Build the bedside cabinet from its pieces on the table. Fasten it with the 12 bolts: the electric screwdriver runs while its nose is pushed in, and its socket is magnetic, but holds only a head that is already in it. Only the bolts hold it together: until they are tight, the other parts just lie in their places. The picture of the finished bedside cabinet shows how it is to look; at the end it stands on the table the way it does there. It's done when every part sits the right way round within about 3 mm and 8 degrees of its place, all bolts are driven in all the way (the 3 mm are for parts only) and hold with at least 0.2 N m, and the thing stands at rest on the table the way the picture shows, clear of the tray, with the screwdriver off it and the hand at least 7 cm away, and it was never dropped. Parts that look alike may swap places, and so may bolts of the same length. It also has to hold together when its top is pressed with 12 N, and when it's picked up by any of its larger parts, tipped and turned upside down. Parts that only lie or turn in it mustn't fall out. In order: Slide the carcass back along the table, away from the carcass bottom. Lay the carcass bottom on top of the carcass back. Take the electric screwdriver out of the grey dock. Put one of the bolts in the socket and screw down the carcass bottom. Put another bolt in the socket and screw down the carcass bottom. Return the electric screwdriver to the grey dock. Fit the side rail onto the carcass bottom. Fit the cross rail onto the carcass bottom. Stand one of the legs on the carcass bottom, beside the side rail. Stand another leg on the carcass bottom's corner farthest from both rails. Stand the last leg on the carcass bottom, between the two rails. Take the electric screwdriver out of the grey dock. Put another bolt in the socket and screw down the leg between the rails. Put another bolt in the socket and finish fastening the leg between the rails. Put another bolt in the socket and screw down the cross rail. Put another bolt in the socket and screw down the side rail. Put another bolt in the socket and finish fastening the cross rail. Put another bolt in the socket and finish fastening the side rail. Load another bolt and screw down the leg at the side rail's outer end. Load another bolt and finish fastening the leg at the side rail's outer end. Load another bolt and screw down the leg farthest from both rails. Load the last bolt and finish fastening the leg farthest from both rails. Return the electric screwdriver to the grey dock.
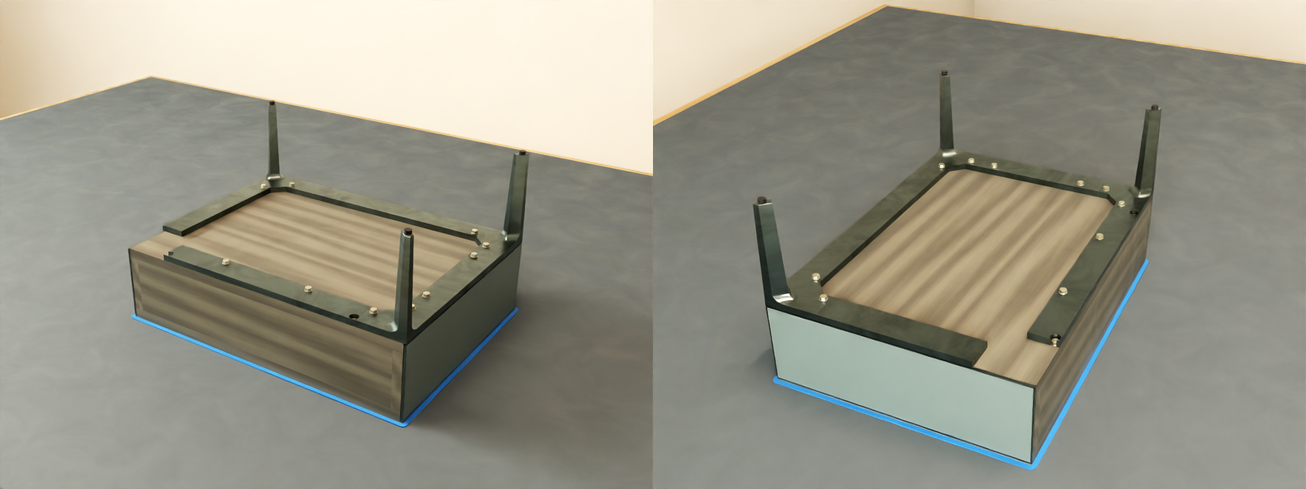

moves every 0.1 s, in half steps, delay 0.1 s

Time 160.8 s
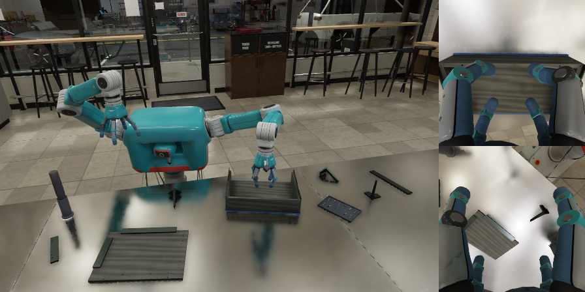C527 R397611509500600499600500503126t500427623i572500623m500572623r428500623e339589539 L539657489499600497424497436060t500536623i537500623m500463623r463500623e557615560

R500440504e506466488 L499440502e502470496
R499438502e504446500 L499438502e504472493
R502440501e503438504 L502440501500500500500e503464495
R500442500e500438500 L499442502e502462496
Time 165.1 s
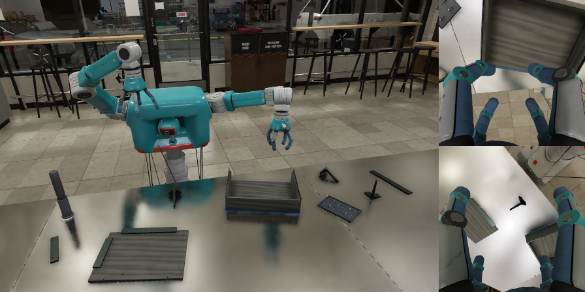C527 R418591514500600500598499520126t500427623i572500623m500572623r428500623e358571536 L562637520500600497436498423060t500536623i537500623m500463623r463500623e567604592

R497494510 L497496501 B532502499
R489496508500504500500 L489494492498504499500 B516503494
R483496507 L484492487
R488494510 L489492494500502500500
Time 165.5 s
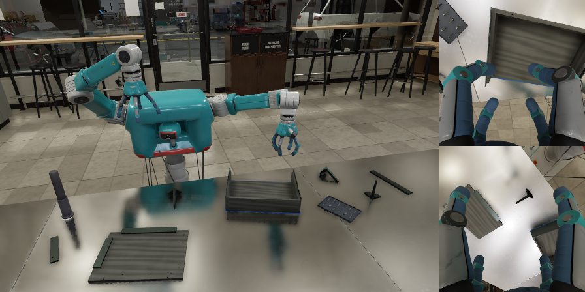C527 R418590507500600500598500518126t500427623i572500623m500572623r428500623e358571528 L562637510500600497435498424060t500536623i537500623m500463623r463500623e567604581

R501496503 L503498504
R508500497 L508502506
hold
R500496504 L501494507
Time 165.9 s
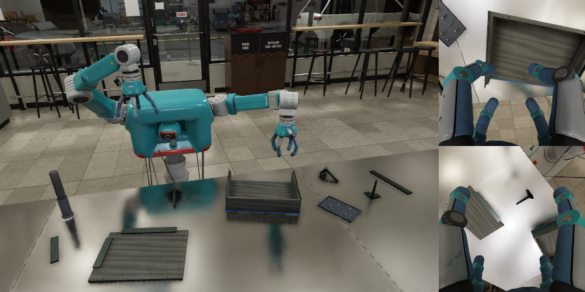C527 R418591506500600500598500518126t500427623i572500623m500572623r428500623e358571528 L562637510499600497434498424060t500536623i537500623m500463623r463500623e567604581

L501496507498498499500
R502498501500498500500
R502498501
B500500500
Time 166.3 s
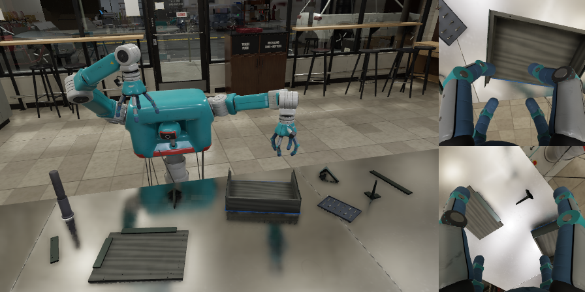C527 R419591507500600500598500519126t500427623i572500623m500572623r428500623e359571528 L562637511500600497435497424060t500536623i537500623m500463623r463500623e568604582

R498496504
hold
hold
hold
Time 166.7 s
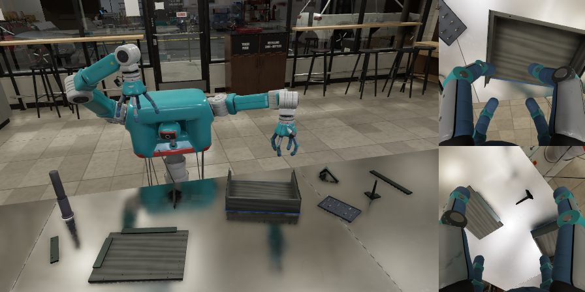C527 R419591507500600500598500519126t500427623i572500623m500572623r428500623e359571528 L562637511500600497435497424060t500536623i537500623m500463623r463500623e568604582

hold
hold
hold
hold
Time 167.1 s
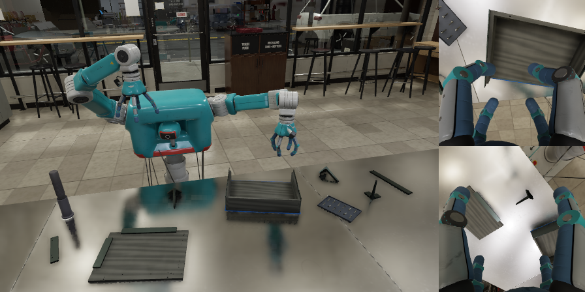C527 R418591507500600500598500519126t500427623i572500623m500572623r428500623e359571528 L562637511500600497435497424060t500536623i537500623m500463623r463500623e568604582

hold
hold
hold
hold
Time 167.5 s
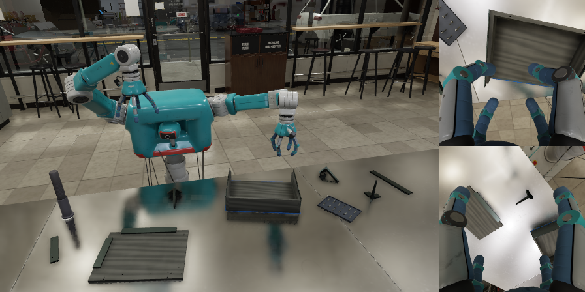C527 R418591507500600500598500519126t500427623i572500623m500572623r428500623e358571528 L562637511500600497435497424060t500536623i537500623m500463623r463500623e568604582

hold
hold
hold
hold
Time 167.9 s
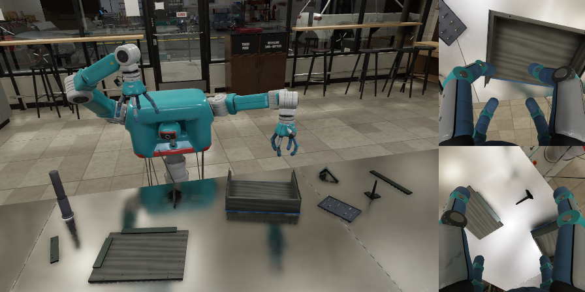C527 R418591507500600500598500519126t500427623i572500623m500572623r428500623e358571528 L562637511500600497435497424060t500536623i537500623m500463623r463500623e568604582

hold
hold
hold
hold
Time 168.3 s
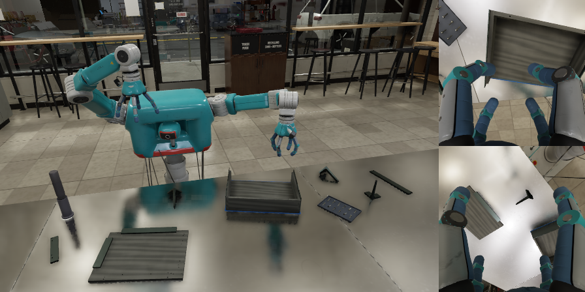C527 R418591507500600500598500519126t500427623i572500623m500572623r428500623e358571528 L562637511500600497435497424060t500536623i537500623m500463623r463500623e568604582

hold
hold
hold
hold
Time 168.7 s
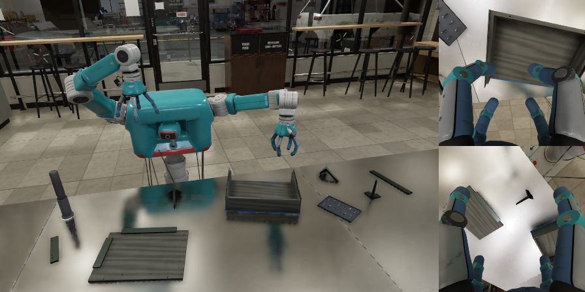C527 R418591507500600500598500519126t500427623i572500623m500572623r428500623e358571528 L562637511500600497435497424060t500536623i537500623m500463623r463500623e568604582

hold
hold
hold
hold
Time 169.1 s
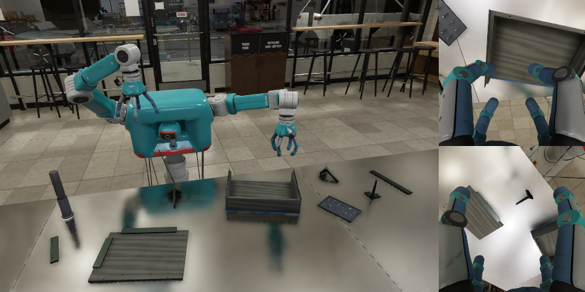C527 R418591507500600500598500519126t500427623i572500623m500572623r428500623e358571528 L562637511500600497435497424060t500536623i537500623m500463623r463500623e568604582

hold
hold
hold
hold
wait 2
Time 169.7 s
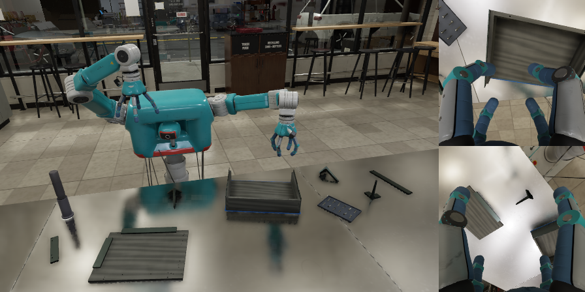C527 R418591507500600500598500519126t500427623i572500623m500572623r428500623e358571528 L562637511500600497435497424060t500536623i537500623m500463623r463500623e568604582

hold
hold
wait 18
R500500500500502500500
R501508494498504499500
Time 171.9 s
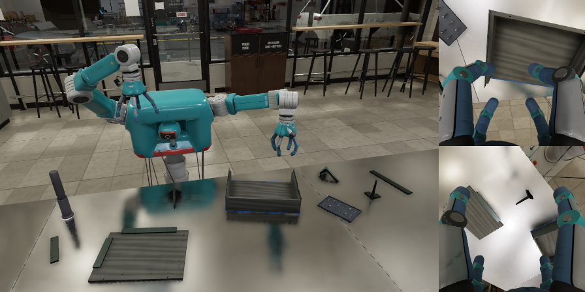C527 R419591507500600500598500519126t500427623i572500623m500572623r428500623e358571527 L562637511500600497435497424060t500536623i537500623m500463623r463500623e568604582

R500520482496508498500t500502501i497500501m500497501r503500501e489498503
R498538470495514497500t500507502i490500503m500490503r510500503e481496506
R499552459491518495500t500513504i480500505m500480505r520500505
R503564452491522495500t500521504i468500504m500468504r532500504
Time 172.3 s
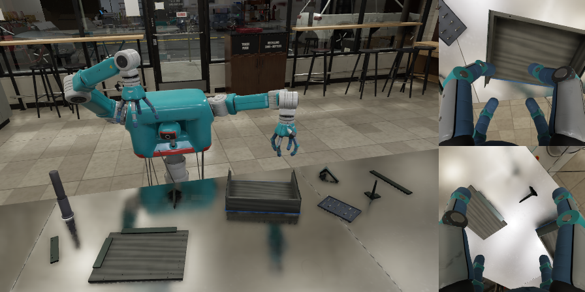C527 R419596503501600498599499512126t500430624i570500624m500570624r430500624e356571528 L562637511500600497435497424060t500536623i537500623m500463623r463500623e568604582

R505570446489524494500t500519502i471500502m500471502r529500502e489526483
R505572446489524494500t500521500i469500497m500469497r531500497
R504572448489524494500t500509498i487500497m500487497r513500497
R505572446489524494500t500492496i513500495m500513495r487500495
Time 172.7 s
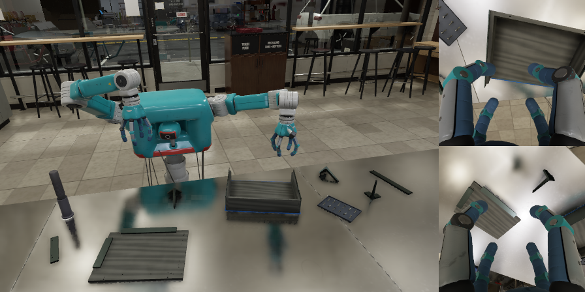C527 R420612491504599490600495495070t500453628i537500628m500537628r463500628e354577524 L562637511500600497435497424060t500536623i537500623m500463623r463500623e568604582

R506572445489524494500t500494496i519500497m500519497r481500497
R505570446489524494500t500488497i524500498m500524498r476500498e506528485
R504570448489524494500t500502499i506500499m500506499r494500499
R507570447489524494500t500494499i509500499m500509499r491500499
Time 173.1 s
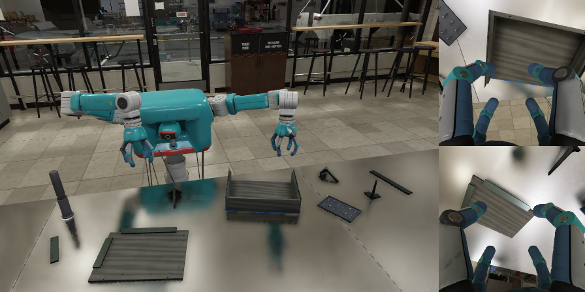C527 R421630477506598481596490475089t500448623i550500624m500550624r450500624e355586519 L562637511500600497435497424060t500536623i537500623m500463623r463500623e567604582

R507572447489524494500i506500499m500506499r494500499
R505570446489524494500t500490500i511500500m500511500r489500500
R505568446489524494500t500496500i505500500m500505500r495500500
R504570444489524494500t500497500i503500500m500503500r497500500e525536486
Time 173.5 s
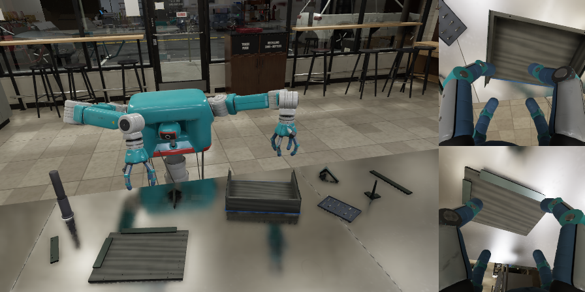C527 R423647464505596473590483459104t500441623i558500623m500558623r442500623e359595515 L562637511500600497435497424060t500536623i537500623m500463623r463500623e567604582

R504572444489524494500t500501500i499500500m500499500r501500500
R506570445489524494500
R507568447489524494500t500502500i498500500m500498500r502500500
R507562452488522496500
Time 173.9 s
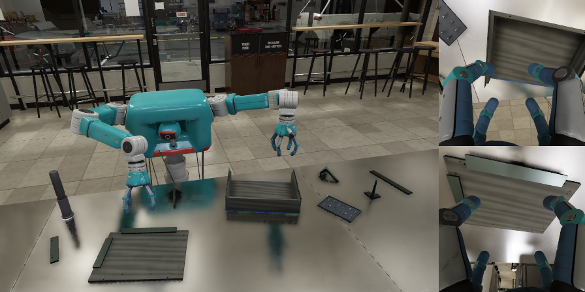C527 R424663452503594465580477445104t500441623i559500623m500559623r441500623e366605513 L562637511500600497435497424060t500536623i537500623m500463623r463500623e568604582

R505552460490518497500
R502536474495512497500t500507501i491500501m500491501r509500501
R500522487496506498500t500513500i482500500m500482500r518500500
Rt500514500i480500500m500480500r520500500
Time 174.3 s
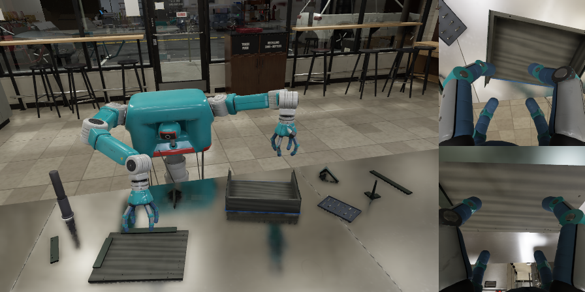C527 R425674444501592460572472437095t500446624i554500624m500554624r446500624e372612512 L562637511500600497435497424060t500536623i537500623m500463623r463500623e568604582

Rt500495499i506500499m500506499r494500499
hold
hold
Rt500496500
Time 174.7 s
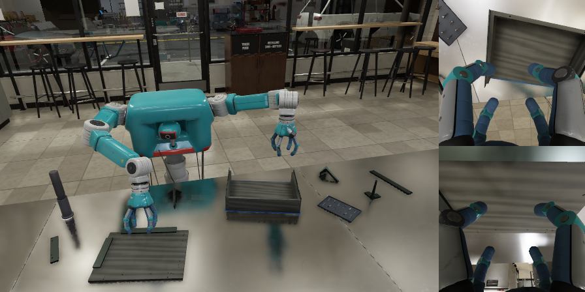C527 R425675443501591459572471437093t500446623i552500624m500552624r448500624e372612512 L562637511500600497435497424060t500536623i537500623m500463623r463500623e568604582

hold
hold
hold
hold
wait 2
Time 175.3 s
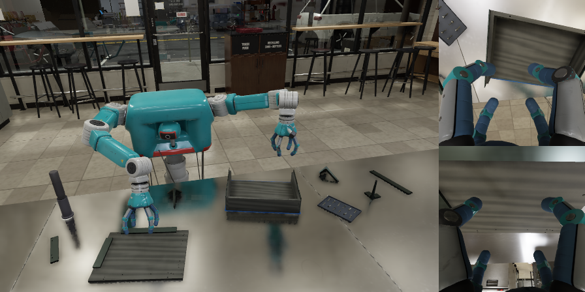C527 R425674443501591459572471437100t500443623i556500623m500556623r444500623e372612512 L562637511500600497435497424060t500536623i537500623m500463623r463500623e567604582

hold
hold
hold
hold
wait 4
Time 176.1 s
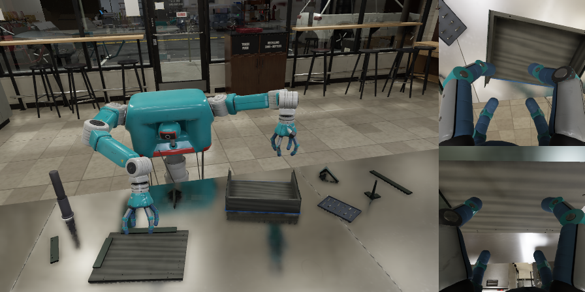C527 R425674443501591459572471437100t500443623i556500623m500556623r444500623e372612512 L562637511500600497435497424060t500536623i537500623m500463623r463500623e567604582

hold
hold
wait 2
R500502500
R499508497
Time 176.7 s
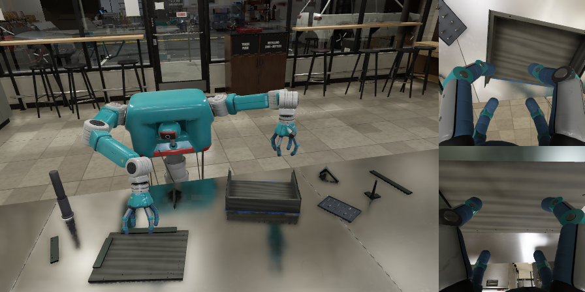C527 R425675443501591459572471437100t500443623i556500623m500556623r444500623e372612512 L562637511500600497435497424060t500536623i537500623m500463623r463500623e568604582

R497520496
R498534499500502500500
R498540499
R500538500e509520500
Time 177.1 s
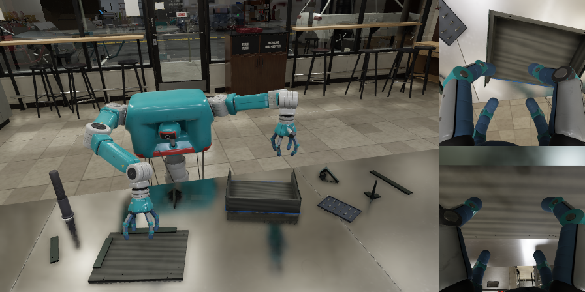C527 R425682442500591460571472436100t500443623i556500623m500556623r444500623e373617512 L562637511500600497435497424060t500536623i537500623m500463623r463500623e568604582

R500528500
R500518500
R499510502
R501502503
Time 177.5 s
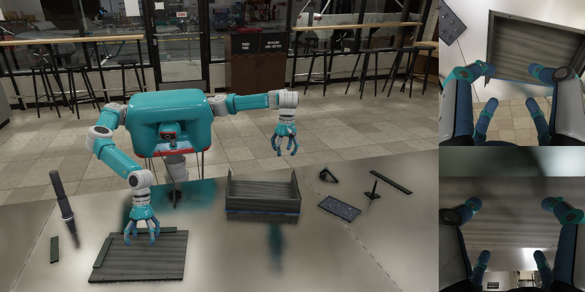C527 R425687442500591460571471436100t500443623i556500623m500556623r444500623e374620512 L562637511500600497435497424060t500536623i537500623m500463623r463500623e568604582

hold
hold
hold
hold
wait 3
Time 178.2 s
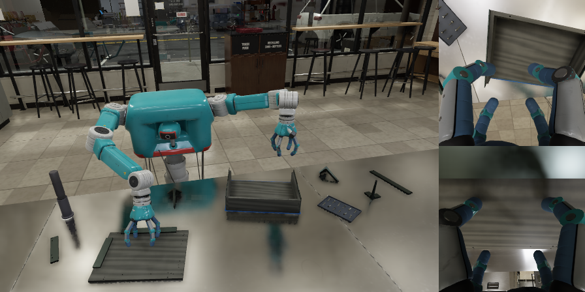C527 R425687442500591459571471436100t500443623i556500623m500556623r444500623e374620512 L562637511500600497435497424060t500536623i537500623m500463623r463500623e568604582

R498500504
R499502506
R497504505
R498502504
R499502502501500498500
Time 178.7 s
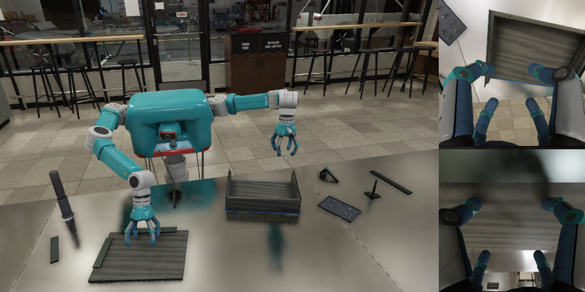C527 R425689443500591459571471436100t500443623i556500623m500556623r444500623e374620512 L562637511500600497435497424060t500536623i537500623m500463623r463500623e568604582

R502502501
R502504501
R499498502
hold
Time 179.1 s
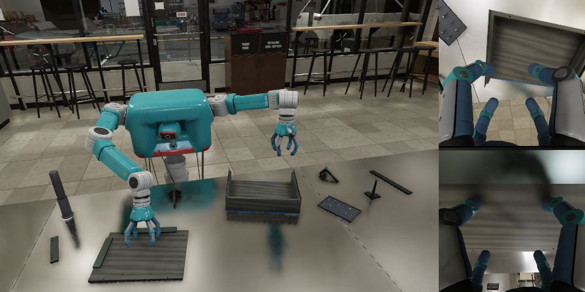C527 R425689443501592460571471436100t500443623i556500623m500556623r444500623e374620512 L562637511500600497435497424060t500536623i537500623m500463623r463500623e568604582

Ri501500500
hold
hold
hold
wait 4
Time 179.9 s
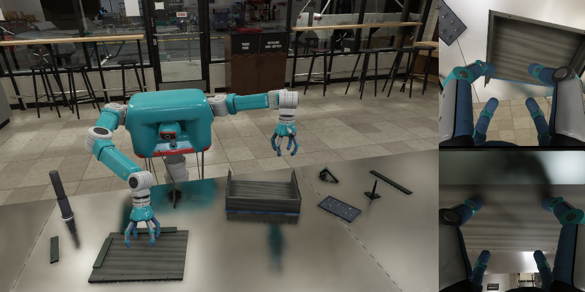C527 R425689443501592460571471436100t500443623i556500623m500556623r444500623e373620512 L562637511500600497435497424060t500536623i537500623m500463623r463500623e567604582

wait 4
R501498503
R503496504
R503496508
R502496513497500501500
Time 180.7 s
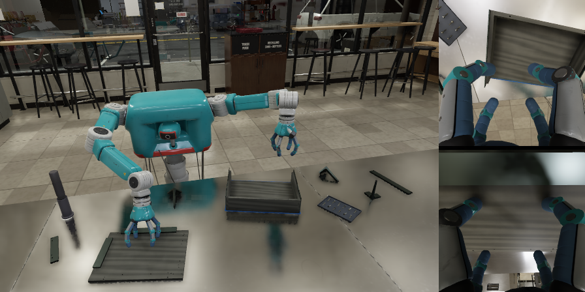C527 R425689444501592460571471436099t500443623i557500623m500556623r444500623e373620512 L562637511500600497435497424060t500536623i537500623m500463623r463500623e568604582

R500496518
R500498522
R500498525
R500498530500498500500
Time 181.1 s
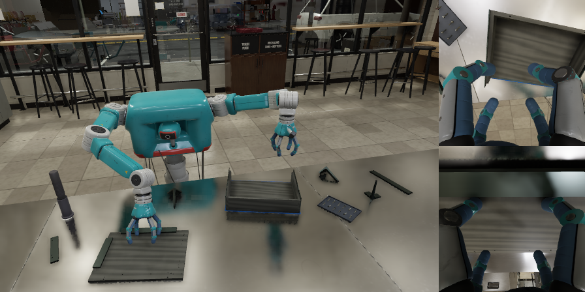C527 R425689448501591459571471436098t500444623i556500623m500556623r444500623e370618511 L562637511500600497435497424060t500536623i537500623m500463623r463500623e568604582

R498498535
R497498541500498500500
R496498543t500497500i504500500
R496498543502498501500
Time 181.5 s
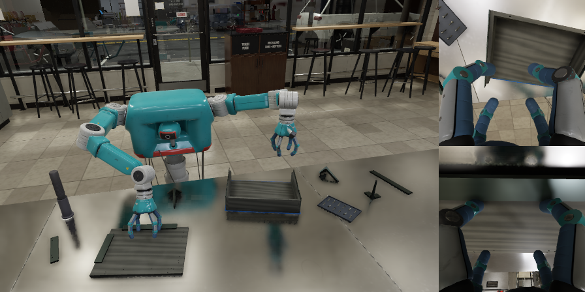C527 R425689455501591458572470437097t500446623i554500623m500556623r444500623e365615511 L562637511500600497435497424060t500536623i537500623m500463623r463500623e568604582

R496498543t500496499
R495498540502498501500i505500499e486484502
R494498537
R494498533502498501500i505500499
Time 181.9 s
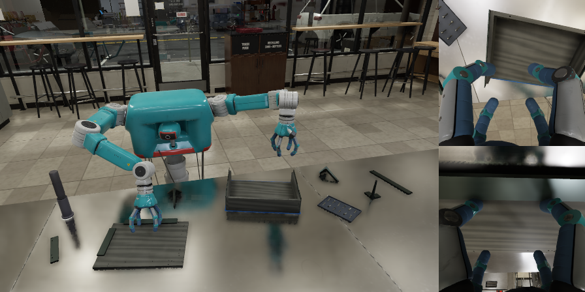C527 R424689462502591458573470438099t500444623i554500624m500556623r444500623e362612511 L562637511500600497435498424060t500536623i537500623m500463623r463500623e567605582

R495498527t500497500
R497500523502498501500t500498500
R499498520
R499498515t500499500
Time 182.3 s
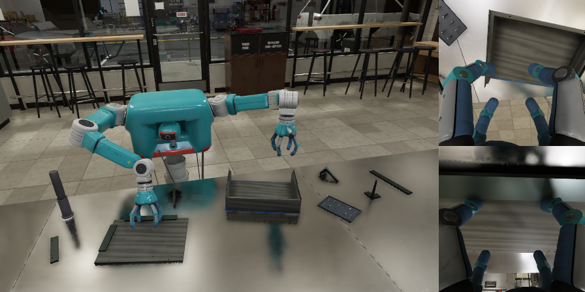C527 R423689466502591458573471439100t500443623i555500623m500556623r444500623e360611511 L562637511500600497435497424060t500536623i537500623m500463623r463500623e567604582

hold
R501498507
R500498504500498500500
hold
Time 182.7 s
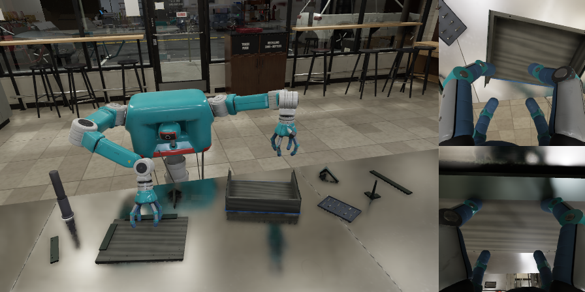C527 R423689467502591459573471439100t500443623i555500623m500556623r444500623e360611512 L562637511500600497435497424060t500536623i537500623m500463623r463500623e567604582

hold
Rt500500501
Rt500500501
Rt500501500i505500499
Rt500500499
R500498496
R498496490
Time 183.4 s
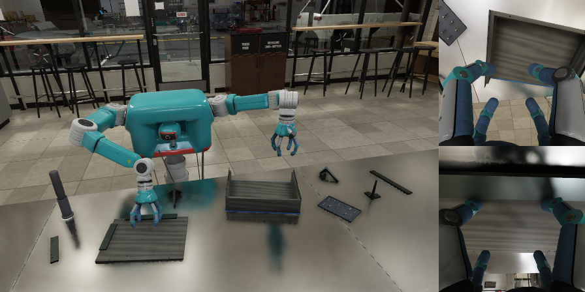C527 R423689467502591459574471439099t500443623i557500623m500556623r444500623e360611512 L562637511500600497435497424060t500536623i537500623m500463623r463500623e567604582

R498484487503500499500i504500500
R496468487i501500500
R497452489i498500500
R498442495i497500500
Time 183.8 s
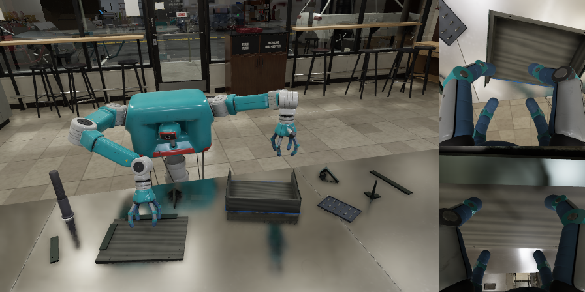C527 R422683464502592460573471438100t500443623i560500623m500556623r444500623e359609512 L562637511500600497435497424060t500536623i537500623m500463623r463500623e567604582

R499444497e497468505
R498452499
R500464500
R502478501
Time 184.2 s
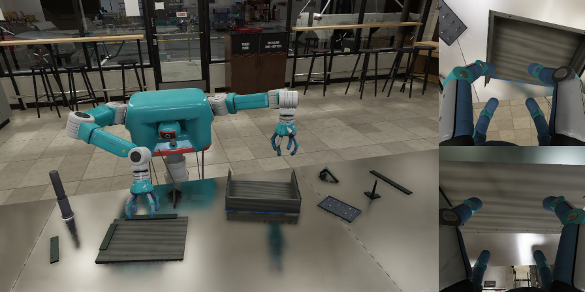C527 R422673463502592460574471438100t500443623i558500623m500556623r444500623e358603513 L562637511500600497435497424060t500536623i537500623m500463623r463500623e568604582

R502486501
hold
R499496502
hold
hold
